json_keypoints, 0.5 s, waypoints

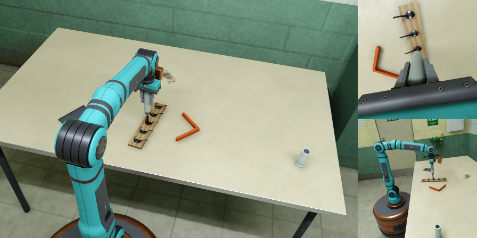R 565 199 166, 1 0 -100, -29 96 0, 30. Base. Camera -300 -555 1199, 59 39 -71, 60 -80 5
{"arm": {"points": [564.3, 198.7, 285.6, 572.4, 174.9, 165.6, 557.7, 222.6, 165.6]}, "base": [0.0, 0.0, 0.000]}

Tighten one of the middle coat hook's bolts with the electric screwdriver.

{"arm": {"points": [540.8, 191.7, 287.6, 554.8, 185.0, 168.2, 548.6, 205.4, 168.2]}}
